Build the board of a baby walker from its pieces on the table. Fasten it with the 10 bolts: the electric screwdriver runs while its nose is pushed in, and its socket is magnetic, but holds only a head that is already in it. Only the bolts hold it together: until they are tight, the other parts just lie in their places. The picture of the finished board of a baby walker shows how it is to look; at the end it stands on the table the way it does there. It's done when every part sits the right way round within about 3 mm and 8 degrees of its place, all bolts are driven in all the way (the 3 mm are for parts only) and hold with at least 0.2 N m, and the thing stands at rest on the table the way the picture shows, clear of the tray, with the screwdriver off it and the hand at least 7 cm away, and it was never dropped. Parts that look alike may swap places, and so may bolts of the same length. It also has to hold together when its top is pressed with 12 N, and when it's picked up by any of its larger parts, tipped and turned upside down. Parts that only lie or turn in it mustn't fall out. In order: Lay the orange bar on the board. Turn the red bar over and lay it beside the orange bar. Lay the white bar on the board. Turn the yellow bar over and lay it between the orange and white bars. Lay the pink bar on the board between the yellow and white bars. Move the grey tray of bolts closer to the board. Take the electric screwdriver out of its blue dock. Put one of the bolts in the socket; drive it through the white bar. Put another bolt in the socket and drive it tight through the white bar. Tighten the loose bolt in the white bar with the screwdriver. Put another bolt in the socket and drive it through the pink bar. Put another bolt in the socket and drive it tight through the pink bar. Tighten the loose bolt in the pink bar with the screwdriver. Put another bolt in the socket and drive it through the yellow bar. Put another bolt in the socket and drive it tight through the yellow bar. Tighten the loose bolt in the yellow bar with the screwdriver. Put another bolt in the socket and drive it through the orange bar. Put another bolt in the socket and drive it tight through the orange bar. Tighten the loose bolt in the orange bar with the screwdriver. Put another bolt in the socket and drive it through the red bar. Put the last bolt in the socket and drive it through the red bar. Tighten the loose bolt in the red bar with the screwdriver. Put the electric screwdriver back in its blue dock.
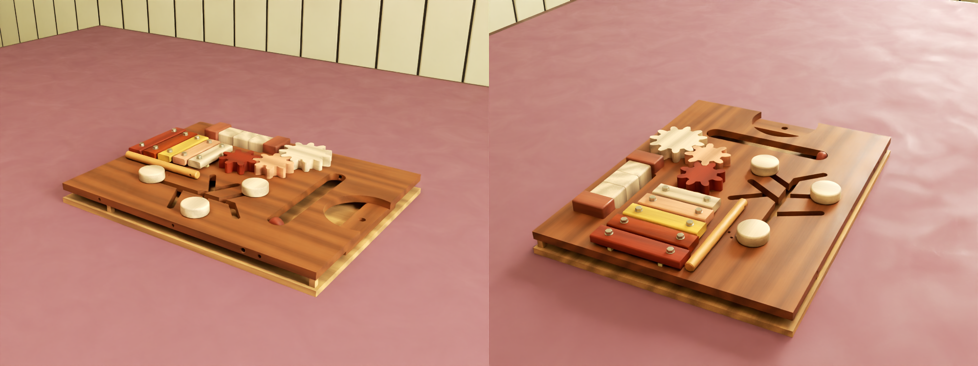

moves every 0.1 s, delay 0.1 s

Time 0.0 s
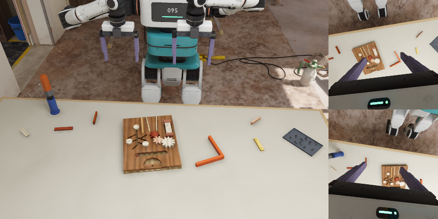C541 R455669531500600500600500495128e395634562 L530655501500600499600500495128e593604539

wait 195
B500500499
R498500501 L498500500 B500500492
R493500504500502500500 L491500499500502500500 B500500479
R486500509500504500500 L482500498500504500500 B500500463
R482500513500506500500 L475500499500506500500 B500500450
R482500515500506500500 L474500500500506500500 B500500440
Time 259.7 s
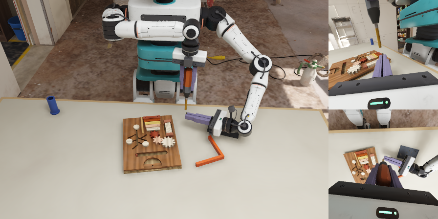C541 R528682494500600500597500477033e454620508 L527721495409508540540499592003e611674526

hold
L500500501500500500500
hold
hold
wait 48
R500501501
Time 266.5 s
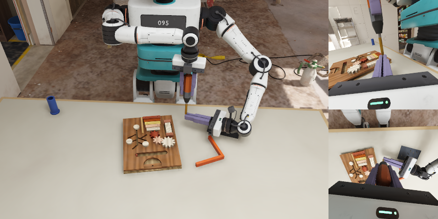C541 R528689495501600500597499477033e454624507 L527721495409508540540499592003e612674526

R500499500 L500497500501500501508
R499498500 L500498500
L500499500500500501508
L500499500
R499500501
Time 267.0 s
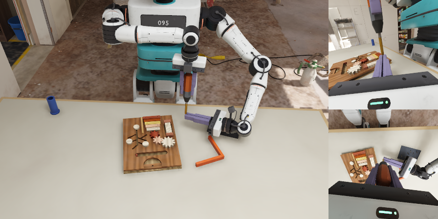C541 R528688495500600500597499477033e454623507 L527720495409508540540499592002e612674526

hold
hold
R500500500
hold
hold
hold
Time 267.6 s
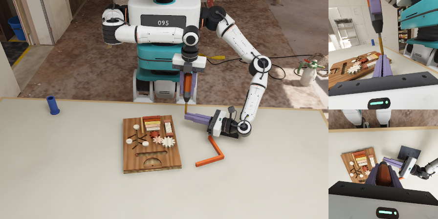C541 R528688495501600500597499477033e454623507 L527720495409508540540499592003e612674526

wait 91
L500500500500500500514
L500500500500500500508
hold
hold
hold
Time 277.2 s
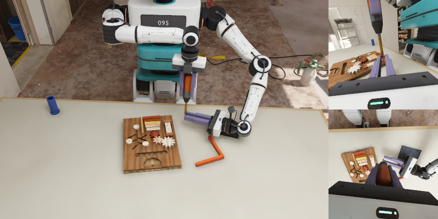C541 R528689495500600500597500477033e454623507 L527720495409508540540499592011e612674526

L503500500
R500498500 L507500499
R497497499 L513501498499503497500
R493497498 L519503498496507493500
R484497495 L525505500492513488500
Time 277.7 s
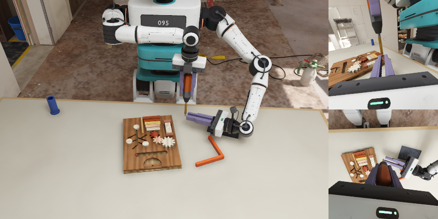C541 R527688495500600500597500477033e452623507 L531721494410511542543499590011e612672525

R475499492 L530507502489518483500
R464502490 L533508505485523479500e497470482
R456506489 L535509506481525478500
R455509489 L536510505478526479500
R458511489 L536510503477527481500
